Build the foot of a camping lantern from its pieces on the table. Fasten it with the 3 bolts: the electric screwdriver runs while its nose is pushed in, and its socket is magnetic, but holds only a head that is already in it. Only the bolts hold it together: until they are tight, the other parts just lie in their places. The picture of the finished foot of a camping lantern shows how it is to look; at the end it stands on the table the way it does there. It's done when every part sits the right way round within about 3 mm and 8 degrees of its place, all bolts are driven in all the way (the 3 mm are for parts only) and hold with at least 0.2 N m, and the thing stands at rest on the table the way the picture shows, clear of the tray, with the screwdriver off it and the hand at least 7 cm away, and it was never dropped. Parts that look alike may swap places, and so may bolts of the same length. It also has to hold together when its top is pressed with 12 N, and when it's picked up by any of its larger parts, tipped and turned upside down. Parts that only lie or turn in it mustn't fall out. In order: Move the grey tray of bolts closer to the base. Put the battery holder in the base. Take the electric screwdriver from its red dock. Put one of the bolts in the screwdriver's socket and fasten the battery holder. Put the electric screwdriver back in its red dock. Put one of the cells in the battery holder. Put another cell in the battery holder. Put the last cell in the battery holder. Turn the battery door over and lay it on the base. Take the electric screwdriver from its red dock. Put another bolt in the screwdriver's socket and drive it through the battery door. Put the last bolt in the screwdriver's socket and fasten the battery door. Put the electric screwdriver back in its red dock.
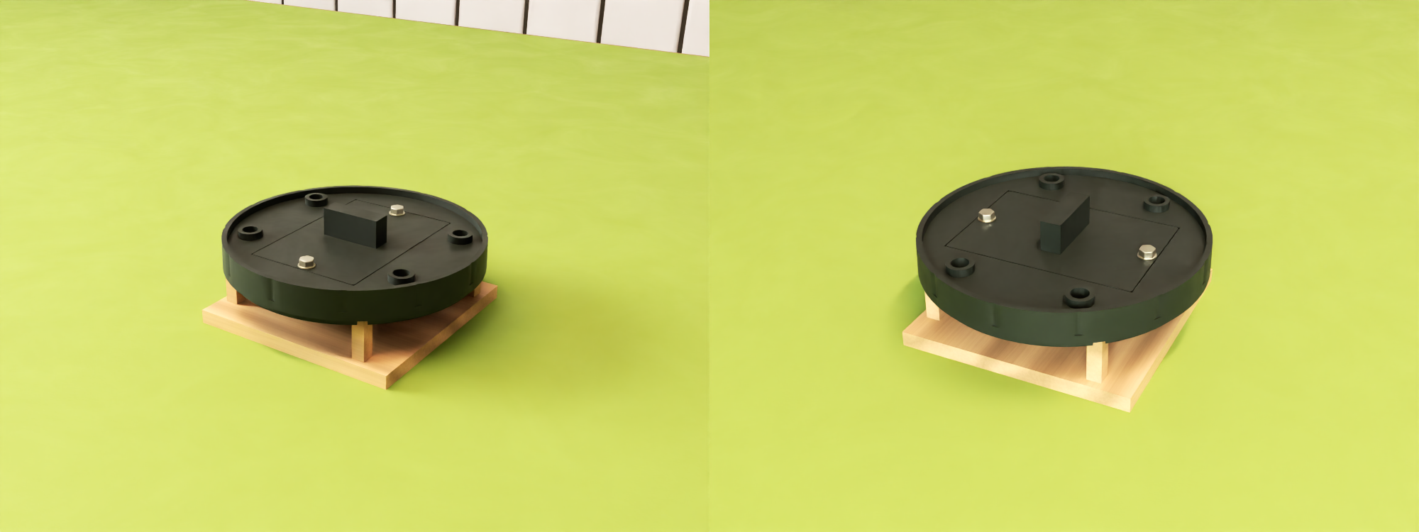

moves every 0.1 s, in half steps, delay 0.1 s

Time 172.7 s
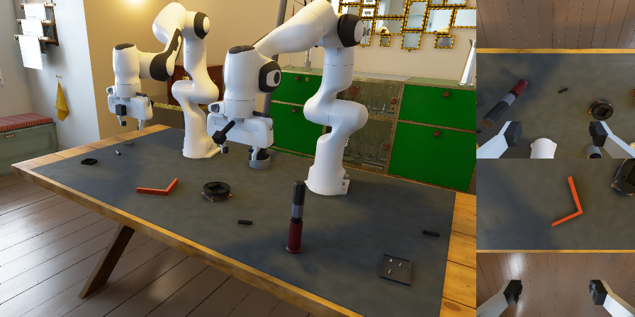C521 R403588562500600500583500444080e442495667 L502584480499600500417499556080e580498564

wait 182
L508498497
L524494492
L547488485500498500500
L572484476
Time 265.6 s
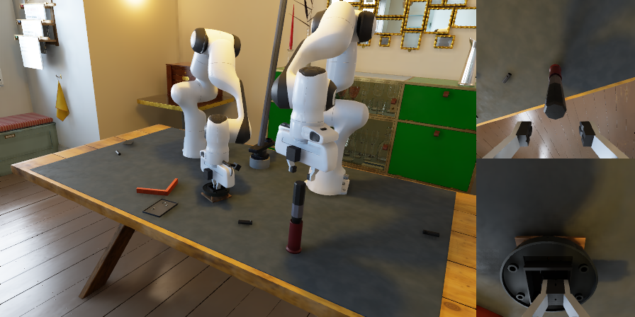C521 R483650561498600500557501418000e478514639 L547596474500600499559500419056e592494573

R500508500
R500506500
R500506500
hold
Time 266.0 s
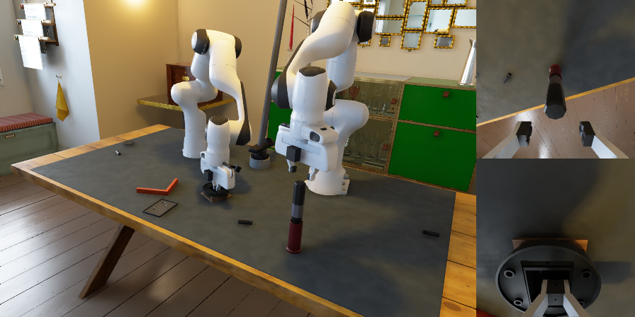C521 R483651561498600500557502418000e478515638 L547596474500600499559500419056e592494573

hold
hold
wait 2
R500502500500500500514
R500502500500500500507
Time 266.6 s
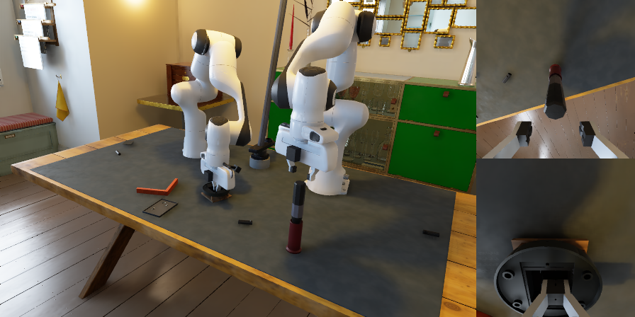C521 R483652561498600500557502418000e478516638 L547596474500600499559500419056e592494573

hold
hold
hold
hold
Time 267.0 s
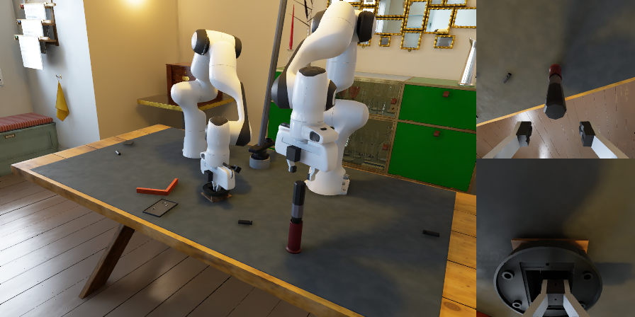C521 R483652561498600500557502418004e478516637 L547596474500600499559500419056e592494573

hold
R500490500
R500480500
R500464500
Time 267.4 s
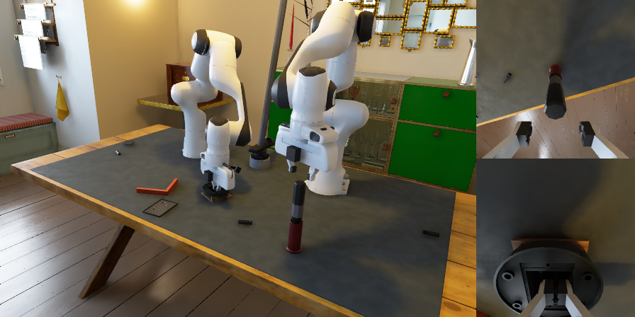C521 R483650561498600500557501418004e478514639 L547596474500600499559500419056e592494573

R500452500
R499452498
R500466500
R500482500
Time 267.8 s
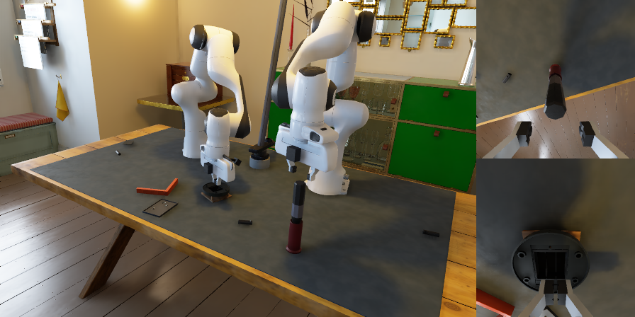C521 R483642561498600500557501418004e475510644 L547596474500600499559500419056e592494573

hold
hold
hold
hold
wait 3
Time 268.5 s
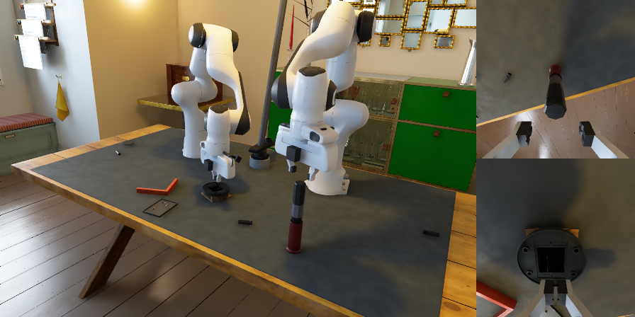C521 R483640561498600500557502418004e475509644 L547596474500600499559500419056e592494573

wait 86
Le507500496
hold
Le510500494
hold
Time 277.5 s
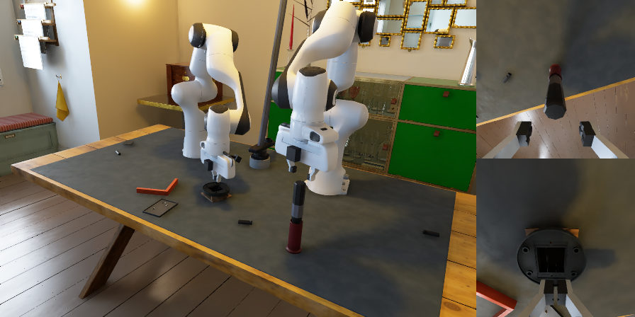C521 R483640561498600500557502418004e475509644 L547596474500600499559500419056e593494572

Le512500493
hold
Le513500494
hold
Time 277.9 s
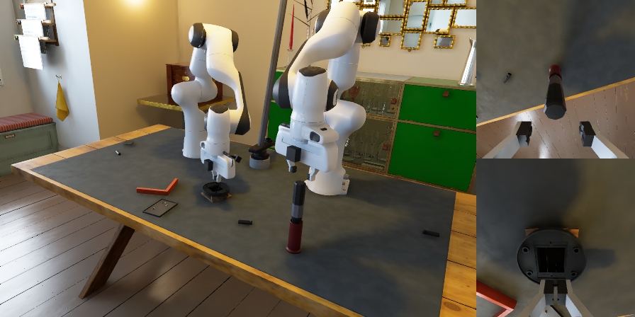C521 R483640561498600500557502418004e475509644 L547596474500600499559500419056e596494571

Le516502492
Le520502490
Le521502489
Le521502489
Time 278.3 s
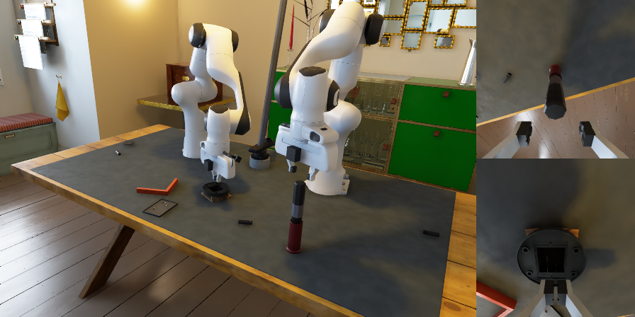C521 R483640561498600500557502418004e475509644 L547596474500600499559500419056e599494569

Le528504487
Le534506483
Le543508478
Le550512474
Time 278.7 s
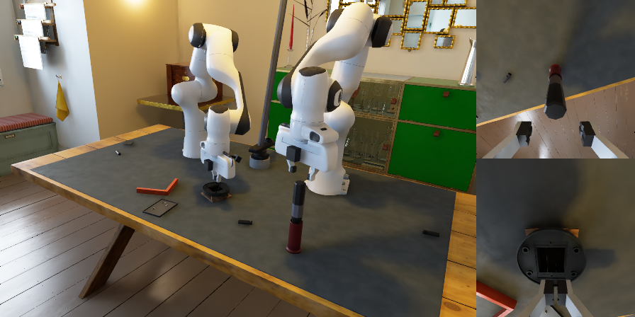C521 R483640561498600500557502418004e475509644 L547596474500600499559500419056e606496566

Le556518469
Le563522465
Le568530462
Le570536458
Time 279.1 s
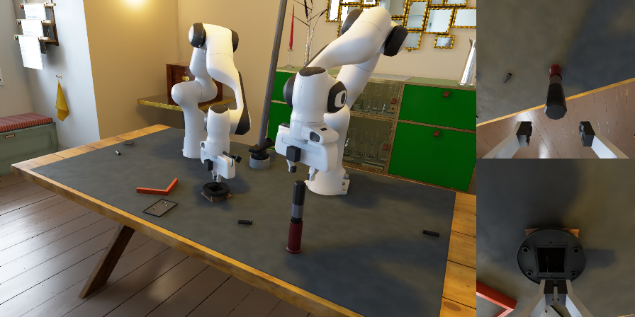C521 R483640561498600500557502418004e475509644 L547596474500600499559500419056e619500559

Le572544457
Le571550455
Le566556454
Le563564453
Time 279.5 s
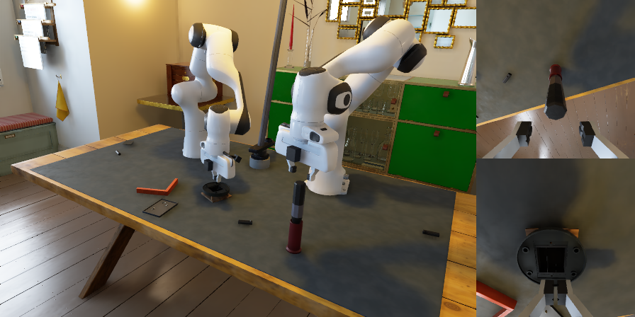C521 R483640561498600500557502418004e475509644 L547596474500600499559500419056e634511550

Le560570453
Le554576454
L498502501500502500500e545576455
L499506498500514500500
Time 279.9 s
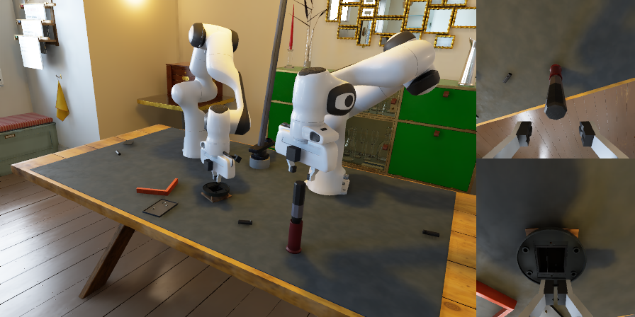C521 R483640561498600500557502418004e475509644 L547596474499600499558500418056e646526541

L497514499500528500500e512530481
L498526501502540499500
L499540503502544499500
L501546502500528500500
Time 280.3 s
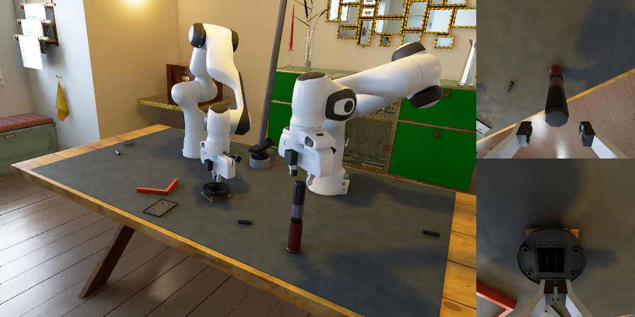C521 R483640561498600500557502418004e475509644 L547601474500600500536500407056e648532537

L501546502500510500500
L501538502
L498526501500500500460
L500514500498500501460
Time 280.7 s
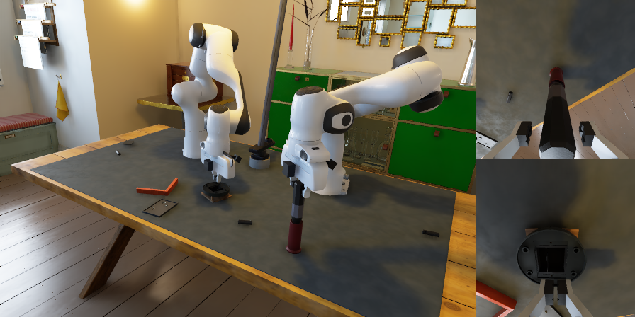C521 R483640561498600500557502418004e475509644 L547610474500600500531500405056e648534535

L500506500498500501460
L502500499500498500460
L502498499500498500464
L501498502500500500500
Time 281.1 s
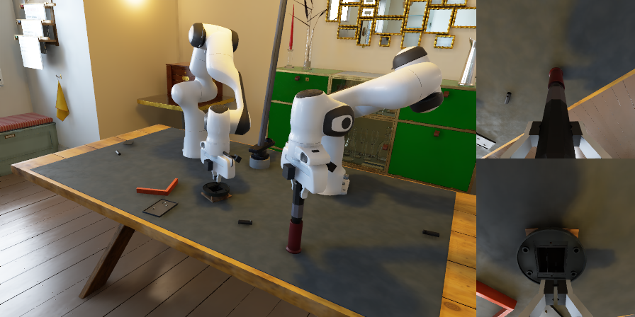C521 R483640561498600500557502418004e475509644 L547610474499600499532500405032e648534535

hold
hold
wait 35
R491498494500494500500
R482496486500484500504
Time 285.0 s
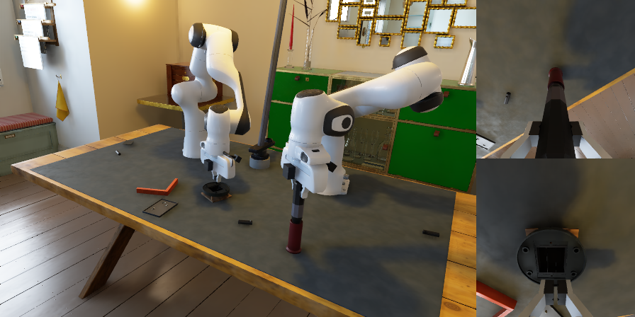C521 R483640561498600500557502418004e474509644 L547610474499600499531499405032e648534535

R462494470500466500500
R444494452502448499500e481510474
R428494441502438499500
R421496439502434499503
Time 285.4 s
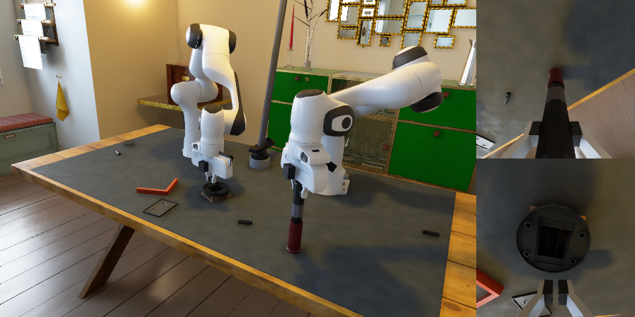C521 R474639553498600501579502438006e470511639 L547610474499600499531499405032e648534535

R419496440502432499500
R422496440501432497500
R421494439499432498500
R417492436499432498503
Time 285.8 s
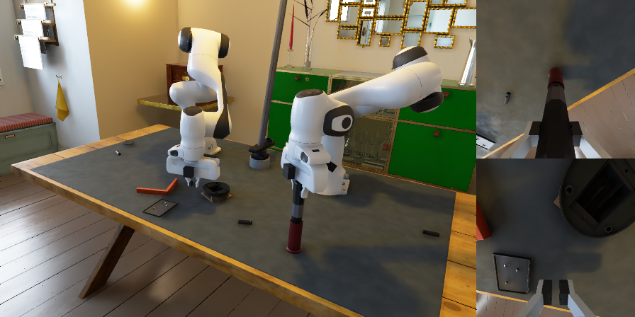C521 R455638539499600501600501491008e462515631 L547610474499600499531499405032e648534535

R419494440499432498500
R425500441499436498500
R441516452499448498500
R459534465499464498500
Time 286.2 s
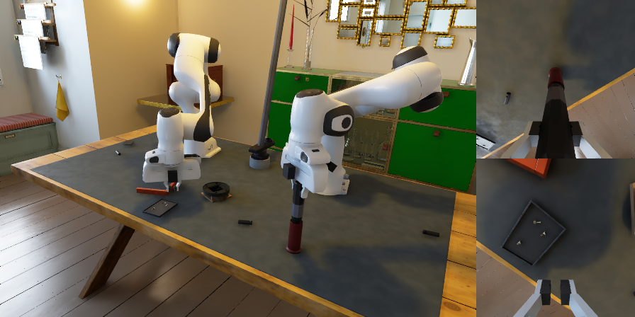C521 R440639526500600501593500537011e452522623 L547610474499600499531499405032e648534535

R479540482500482500500
R491534494498496501504
R500518500
R498508501
